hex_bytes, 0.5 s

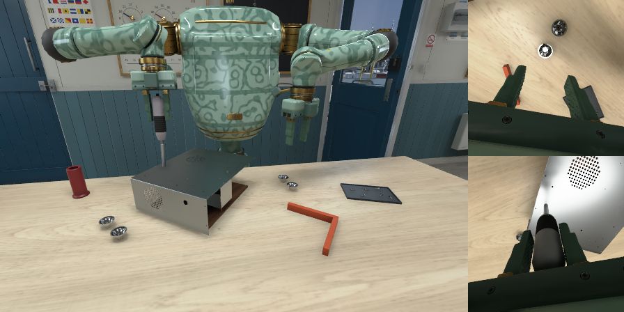R -215 112 622, 1 100 -9, 100 0 8, 36. L 188 189 644, -2 100 4, 81 0 58, 54. Base. Camera 364, 0 35 94, 100 1 0

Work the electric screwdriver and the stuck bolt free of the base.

8017DB8047CB8015C6ABA800800800800800800826800800800
